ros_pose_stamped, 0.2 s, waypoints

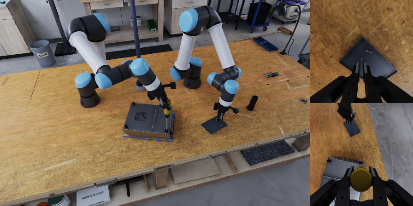R 543 47 299, 9 47 -88, 98 -20 0, 36. L 515 416 50, -3 -4 -100, 87 -50 -1, 8. Camera 1235 -184 999, -71 17 -69, 25 97 -2
right_pose: {position: {x: 0.5427, y: 0.0468, z: 0.2990}, orientation: {x: -0.749, y: -0.614, z: -0.190, w: 0.159}}
right_gripper: {position: 0.0359}
left_pose: {position: {x: 0.5151, y: 0.4162, z: 0.0497}, orientation: {x: 0.865, y: 0.502, z: -0.024, w: 0.009}}
left_gripper: {position: 0.0080}

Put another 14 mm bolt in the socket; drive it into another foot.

right_pose: {position: {x: 0.5423, y: 0.0450, z: 0.2918}, orientation: {x: -0.750, y: -0.614, z: -0.190, w: 0.159}}
right_gripper: {position: 0.0262}
left_pose: {position: {x: 0.5148, y: 0.4147, z: 0.0419}, orientation: {x: 0.865, y: 0.502, z: -0.024, w: 0.009}}
left_gripper: {position: 0.0090}
